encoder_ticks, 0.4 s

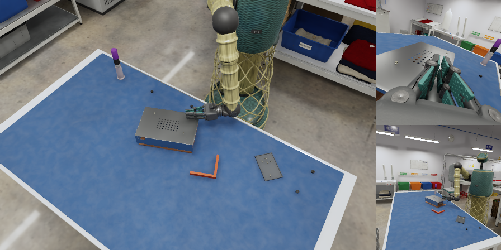R joints 115 0 10 108 89 91 -6, 674 -358 887, 11 -99 -12, -99 -10 -3, 6. Torso joints 642. Base. Camera 1654 -296 2132, -59 -4 -81, -6 100 -1
3362,2044,2162,3277,3057,3088,1975,6,642,0,0,2048

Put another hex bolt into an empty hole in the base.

3357,2043,2162,3274,3057,3088,1977,0,642,0,0,2048
